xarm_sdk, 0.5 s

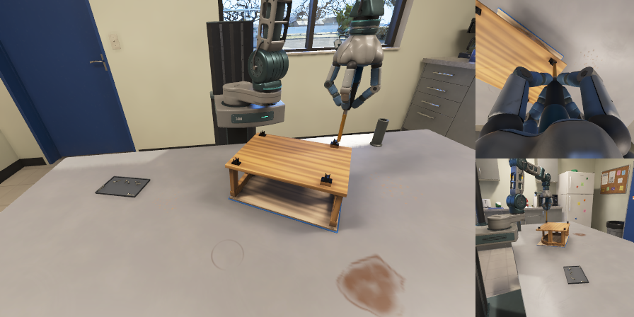R 485 246 274, 0 0 -100, 70 72 0, 19, tips 0 -19 155, 19 0 155, 0 19 155, -19 0 155. Base. Camera 1024 -125 448, -86 10 -51, 14 99 -4
arm.set_servo_cartesian([484.6, 246.0, 274.4, 179.9, 0.3, 135.8])
arm.set_gripper_position(100)
arm.move_thumb(0.0, -18.9, 155.1)
arm.move_index(18.9, 0.0, 155.2)
arm.move_middle(0.0, 19.0, 155.5)
arm.move_ring(-19.0, 0.0, 155.3)
base.move(0.0, 0.0, 0.0)

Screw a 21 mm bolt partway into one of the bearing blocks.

arm.set_servo_cartesian([483.3, 244.6, 274.3, 179.9, 0.3, 135.8])
arm.set_gripper_position(19)
arm.move_thumb(0.0, 2.1, 143.0)
arm.move_index(-13.1, 0.0, 133.2)
arm.move_middle(0.0, -14.3, 132.3)
arm.move_ring(14.3, 0.0, 132.0)
base.move(0.1, 0.0, 0.0)
